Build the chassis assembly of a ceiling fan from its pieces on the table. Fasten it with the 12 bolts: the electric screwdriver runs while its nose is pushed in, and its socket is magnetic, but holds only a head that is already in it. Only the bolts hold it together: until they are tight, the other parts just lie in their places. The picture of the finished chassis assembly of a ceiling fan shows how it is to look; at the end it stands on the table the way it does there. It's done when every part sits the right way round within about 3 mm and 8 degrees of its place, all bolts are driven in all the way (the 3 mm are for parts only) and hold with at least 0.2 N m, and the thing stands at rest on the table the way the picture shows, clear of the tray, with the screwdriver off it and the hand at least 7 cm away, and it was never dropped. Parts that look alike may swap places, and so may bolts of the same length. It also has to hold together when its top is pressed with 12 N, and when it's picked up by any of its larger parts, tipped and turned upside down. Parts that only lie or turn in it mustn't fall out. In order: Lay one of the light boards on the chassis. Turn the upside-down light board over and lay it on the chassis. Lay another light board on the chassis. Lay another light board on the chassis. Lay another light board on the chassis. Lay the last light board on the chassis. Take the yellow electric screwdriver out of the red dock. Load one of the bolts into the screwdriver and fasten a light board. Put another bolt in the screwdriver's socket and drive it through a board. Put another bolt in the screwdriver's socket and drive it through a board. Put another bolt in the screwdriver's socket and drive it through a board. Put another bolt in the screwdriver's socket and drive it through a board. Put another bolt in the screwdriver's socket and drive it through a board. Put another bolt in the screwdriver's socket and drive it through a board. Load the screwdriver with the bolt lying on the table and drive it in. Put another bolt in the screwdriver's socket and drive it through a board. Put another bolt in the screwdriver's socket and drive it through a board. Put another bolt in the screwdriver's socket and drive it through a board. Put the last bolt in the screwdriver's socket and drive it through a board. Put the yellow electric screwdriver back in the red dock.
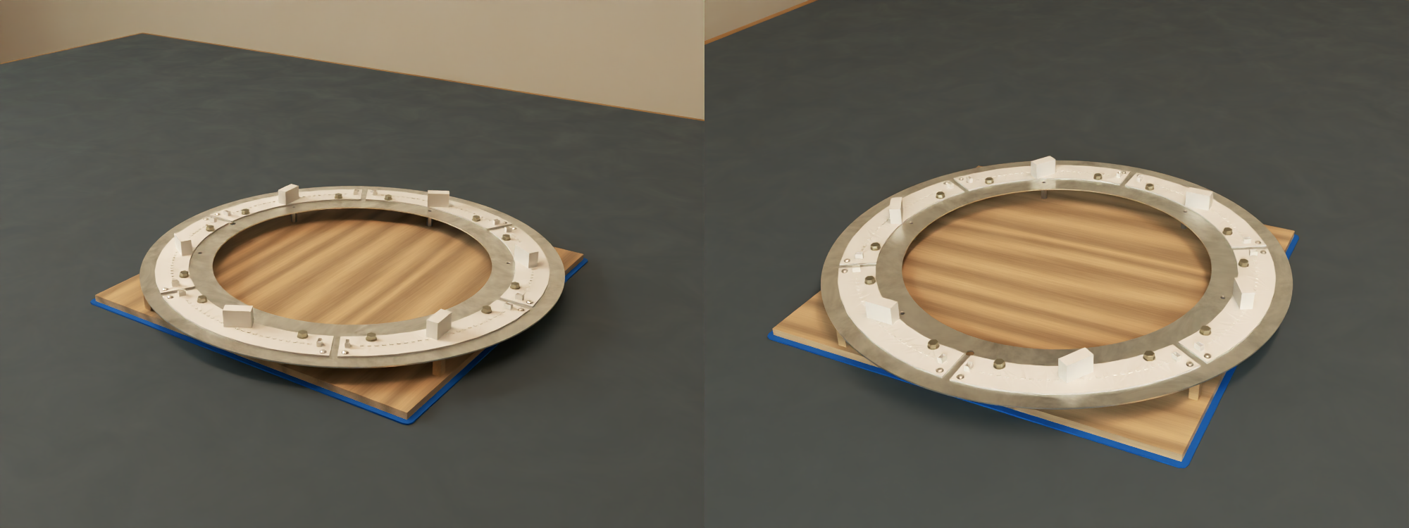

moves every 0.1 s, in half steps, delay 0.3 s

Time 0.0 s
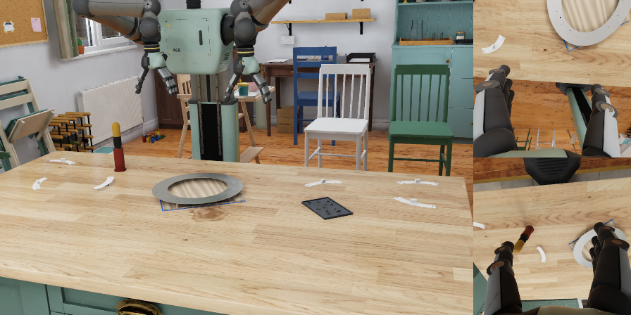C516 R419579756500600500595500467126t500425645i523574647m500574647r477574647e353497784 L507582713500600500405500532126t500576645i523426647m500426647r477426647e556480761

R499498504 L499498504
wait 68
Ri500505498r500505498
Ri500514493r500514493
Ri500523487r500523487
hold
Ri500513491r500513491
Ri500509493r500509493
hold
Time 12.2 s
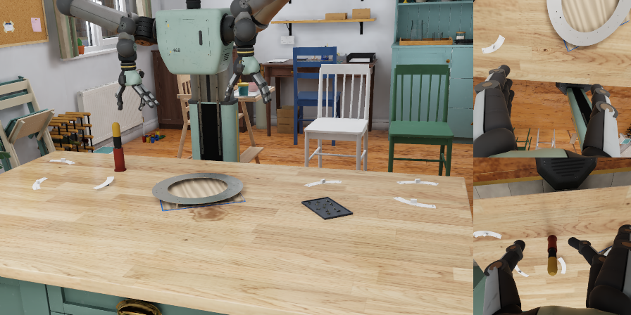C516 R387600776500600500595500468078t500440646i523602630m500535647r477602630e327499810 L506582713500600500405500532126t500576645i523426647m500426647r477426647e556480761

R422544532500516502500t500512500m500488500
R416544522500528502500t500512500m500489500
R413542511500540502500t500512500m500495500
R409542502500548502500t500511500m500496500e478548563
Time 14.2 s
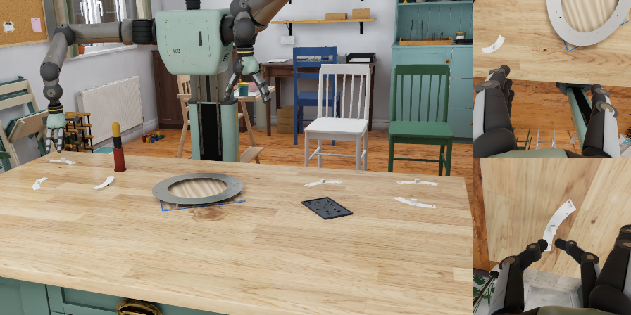C516 R310639784500600500504500400014t500483644i523602630m500515646r477602630e309528847 L506582713500600500405500532126t500576645i523426647m500426647r477426647e556480761

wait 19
R502502500
R504508501
R504518499
R504528499
R507532498
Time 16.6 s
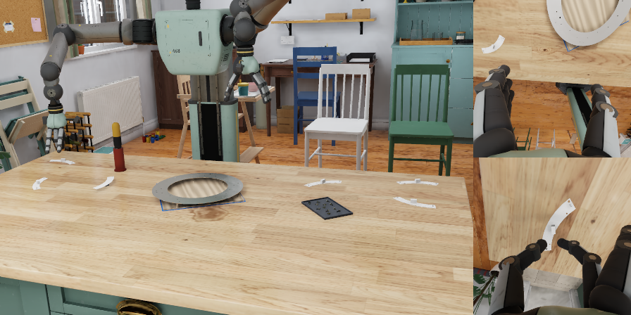C516 R310640784500600500504500400016t500482644i523602630m500516646r477602630e309529846 L506582713500600500405500532126t500576645i523426647m500426647r477426647e556480761

R507530498
R502524499
R501520502
R501512502
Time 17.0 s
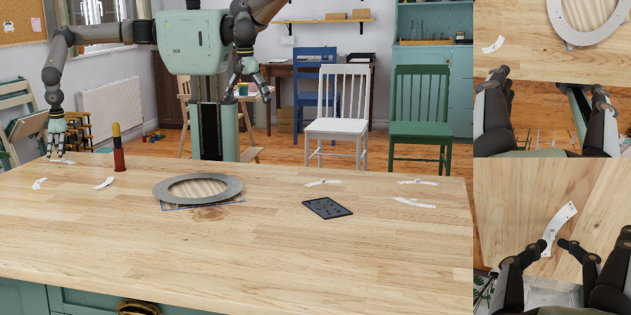C516 R311647783500600500504500400016t500482644i523602630m500516646r477602630e310531843 L506582713500600500405500532126t500576645i523426647m500426647r477426647e556480761

R501508502
hold
hold
Rt500501500m500499500
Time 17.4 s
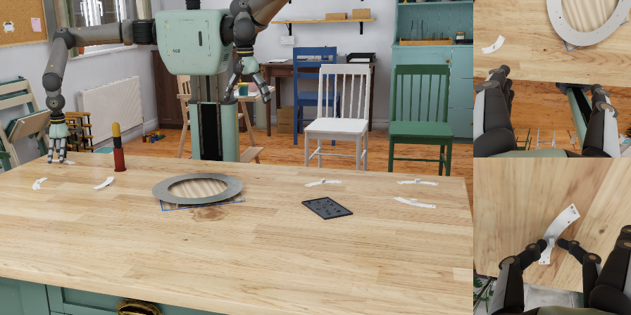C516 R311650783500600500504500400016t500482644i523602630m500516646r477602630e310532842 L506582713500600500405500532126t500576645i523426647m500426647r477426647e556480761

Rt500504500m500496500
hold
Rt500504500m500496500
Rt500504500m500495500
Rt500504500
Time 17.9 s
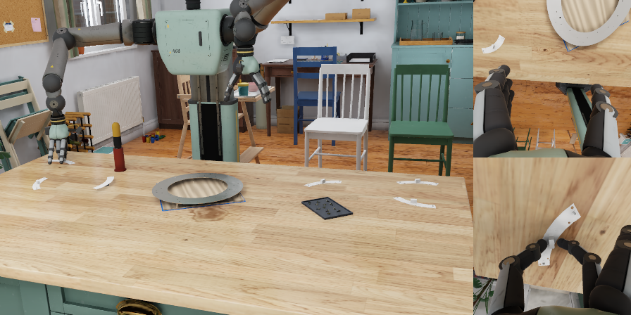C516 R311651783500600500504500400011t500485644i523602630m500514646r477602630e310532842 L506582713500600500405500532126t500576645i523426647m500426647r477426647e556480761

Rt500504500m500495500
Rt500501500m500497499
Rt500504498i500498501m500492496r500498501
Rt500507497i500495504m500488494r500495504
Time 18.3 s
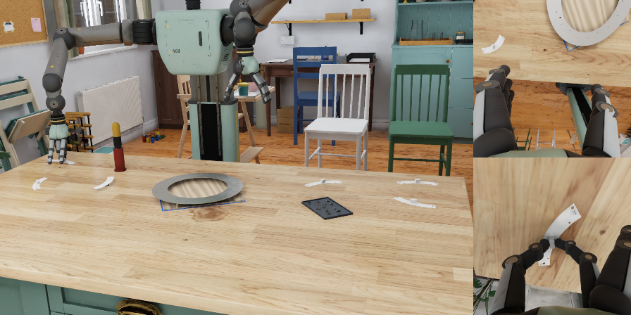C516 R311651783500600500504500400005t500488645i523602630m500510647r477602630e310532842 L506582713500600500405500532126t500576645i523426647m500426647r477426647e556480761

Rt500508496i500494505m500488494r500494505
Rt500508497i500494505m500488495r500494505
Ri500494505r500494505
Rt500508497i500493505r500493505
Ri500493504r500493504
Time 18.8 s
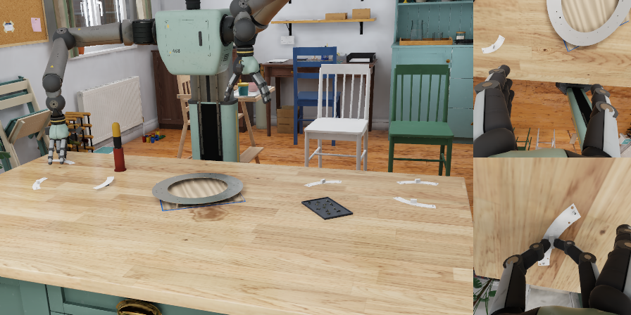C516 R311651783500600500504500400003t500488644i523596635m500509646r477596635e310532842 L506582713500600500405500532126t500576645i523426647m500426647r477426647e556480761

Ri500493504r500493504
Ri500493504r500493504
R502496500i500493504r500493504
R502492500i500493504r500493504
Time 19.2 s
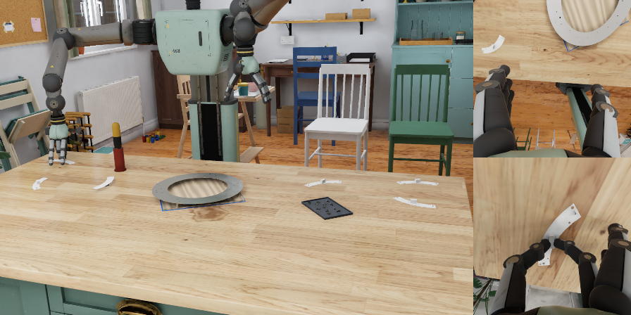C516 R311651783500600500504500400003t500489644i523588640m500509646r477588640e310532842 L506582713500600500405500532126t500576645i523426647m500426647r477426647e556480761

R502480500i500494503r500494503
R501470502
R501460502i500497501r500497501
R501456502
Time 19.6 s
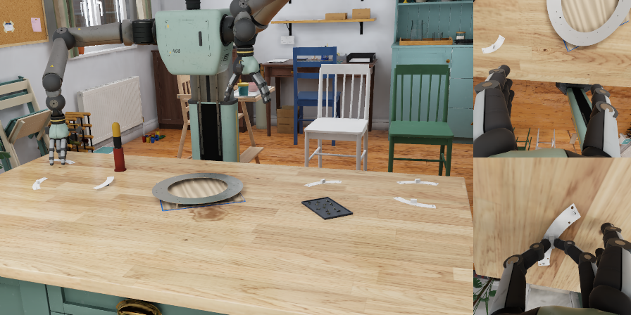C516 R311649783500600500504500400003t500489644i523581644m500509646r477581644e310532842 L506582713500600500405500532126t500576645i523426647m500426647r477426647e556480761

R501462502
R502476500
R500488502
hold
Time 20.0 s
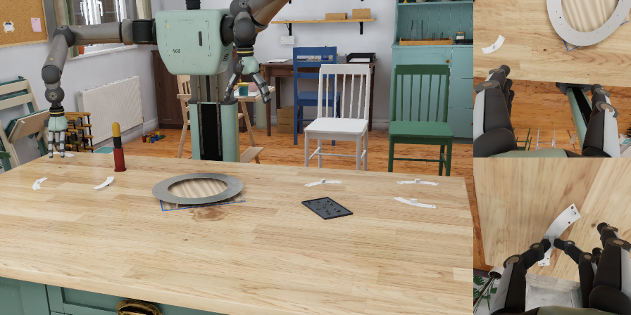C516 R311640783500600500504500400003t500489644i523578645m500509646r477578645e310529846 L506582713500600500405500532126t500576645i523426647m500426647r477426647e556480761

hold
R502498500
hold
hold
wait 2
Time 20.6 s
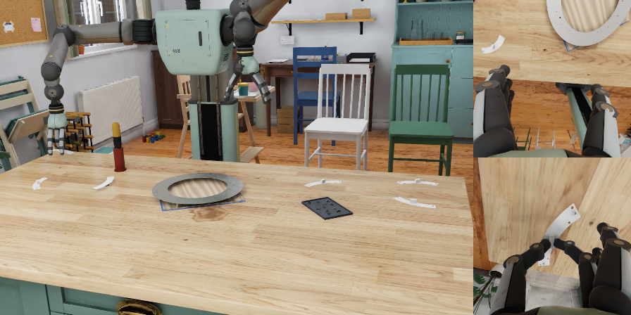C516 R311639783500600500504500400003t500489644i523578645m500509646r477578645e309529846 L506582713500600500405500532126t500576645i523426647m500426647r477426647e556480761

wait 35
R502498500
R506498491
R514498479
R524498461
R533500442
R541500426
R546498417
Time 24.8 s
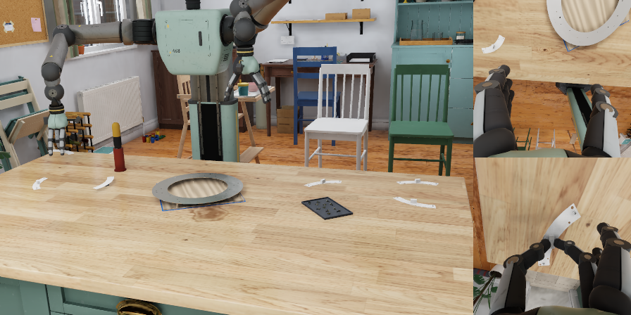C516 R313639780500600500504500400003t500489644i523578645m500509646r477578645e310529841 L506582713500600500405500532126t500576645i523426647m500426647r477426647e556480761

R549498411
R549496413e535500410
R548496415 Le498496493
R547494413498500500500e544506414
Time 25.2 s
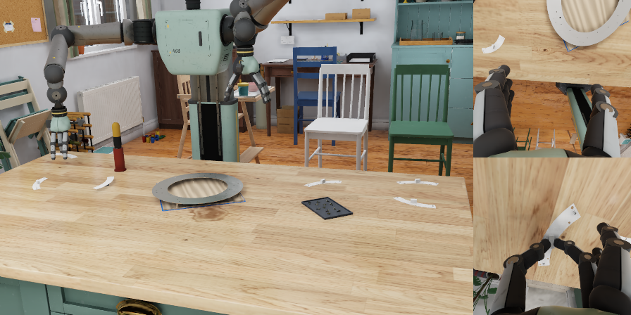C516 R322640763500600500504500400003t500489644i523578645m500509646r477578645e314530823 L506582713500600500405500532126t500576645i523426647m500426647r477426647e556480761

R547496413
R548502417
R549496413
R550498418500494500500
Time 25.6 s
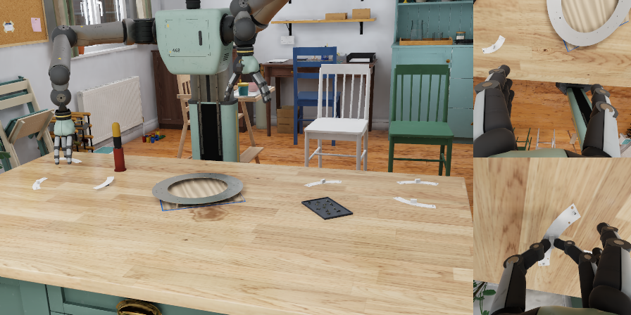C516 R332639743500600500504500400003t500489644i523578645m500509646r477578645e324531805 L506582713500600500405500532126t500576645i523426647m500426647r477426647e556480761

R556498423500480500500
R564498434498464500500
R571498446498444500500e572496442
R578498454498428500500
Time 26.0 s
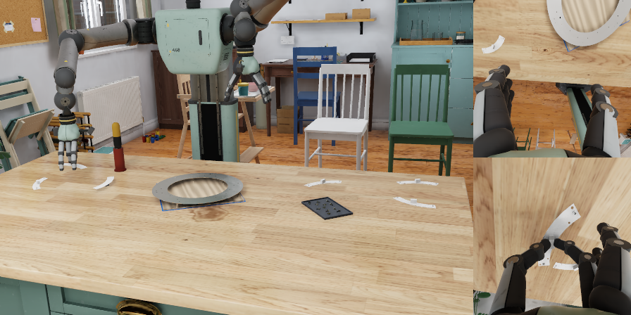C516 R345639723501600501511501401003t500489644i523578645m500509646r477578645e338534789 L506582713500600500405500532126t500576645i523426647m500426647r477426647e556480761

R583496459498418500500
R588498462496410499500
R587500464496406499500
R585500466498410500500
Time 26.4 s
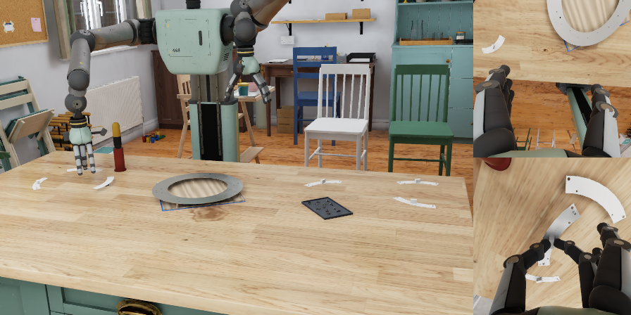C516 R361639712501600500557500418003t500489644i523578645m500509646r477578645e353532778 L507582713500600500405500532126t500576645i523426647m500426647r477426647e557480761

R576498470498420500500e577518472
R562498476498436500500
R542500488498456500500
R525498492498472500500e531516493
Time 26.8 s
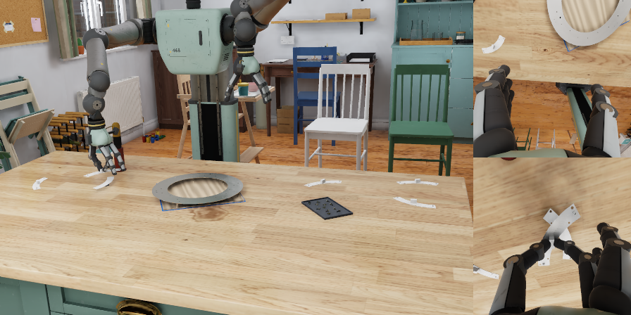C516 R378640704502600500593498464003t500489644i523578645m500509646r477578645e369533771 L507582713500600500405500532126t500576645i523426647m500426647r477426647e556480761

R509496498498486500500
R503498503
hold
hold
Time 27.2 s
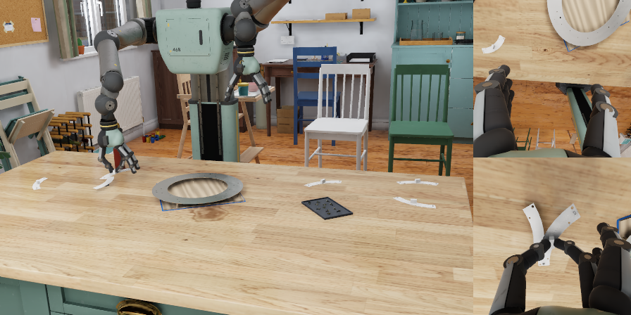C516 R386640701502600500600498494003t500489644i523578645m500509646r477578645e374535769 L507582713500600500405500532126t500576645i523426647m500426647r477426647e556480761

hold
hold
B500501508
B501502524
B501503541
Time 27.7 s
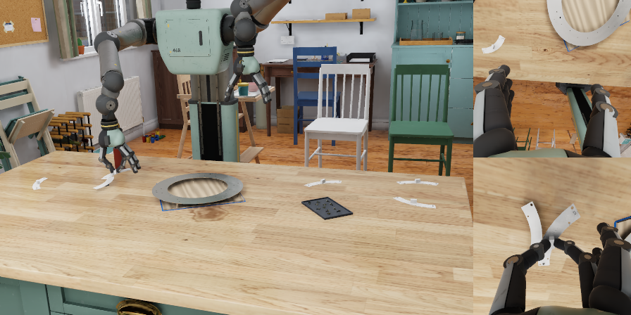C516 R386639701502600499600498495003t500489644i523578645m500509646r477578645e374535769 L507582713500600500405500532126t500576645i523426647m500426647r477426647e556480761

R503498503502500500500 B501505554
B501506560
B501505557
B501504549
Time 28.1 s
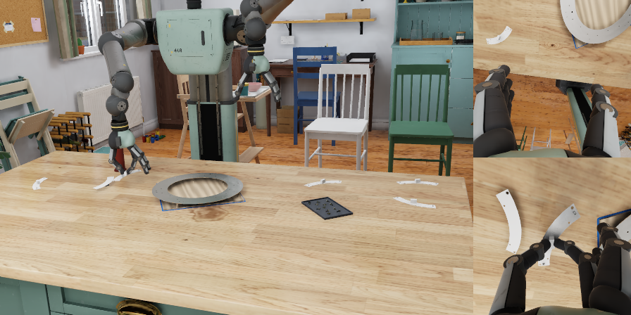C516 R404640693503600500600497506003t500489644i523578645m500509646r477578645e385535760 L522582718500600500402500522126t500576645i523426647m500426647r477426647e567480772

B501503534
B500501515
hold
hold
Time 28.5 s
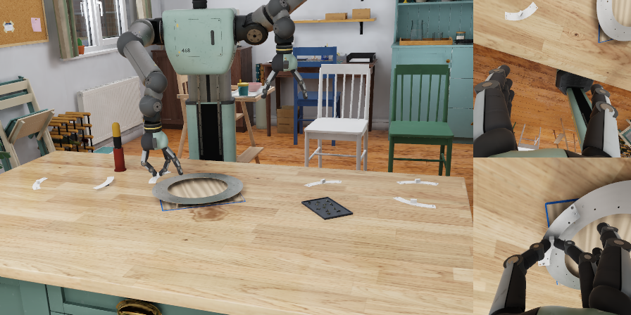C516 R430639686502600501598498520003t500489644i523578645m500509646r477578645e402535749 L543582728500600500400500507126t500576645i523426647m500426647r477426647e579480788

hold
hold
hold
hold
